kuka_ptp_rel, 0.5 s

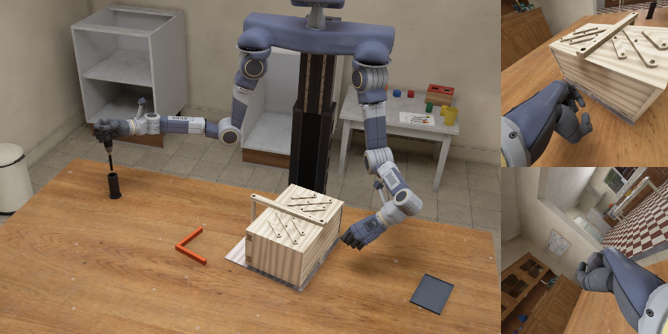R joints 70 21 -2 74 96 -31 -6, 426 -681 310, 100 0 6, -1 -99 13, 0, tips 35 64 102, 20 39 67, 6 38 67, -9 33 62, -22 31 60. L joints 38 27 -18 67 52 -96 -55, 459 242 88, -30 -30 -91, -71 71 0, 4, tips 17 -33 106, 18 -61 108, 6 -43 74, -10 -40 66, -21 -39 59. Torso joints 652. Base. Camera 1867 283 1230, -81 -23 -53, -28 96 2

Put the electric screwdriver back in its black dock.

R: PTP_REL {A1 -1.24, A2 -0.24, A3 1.84, A4 -3.32, A5 5.06, A6 -1.02, A7 -6.55}
L: GRIP(4.1)
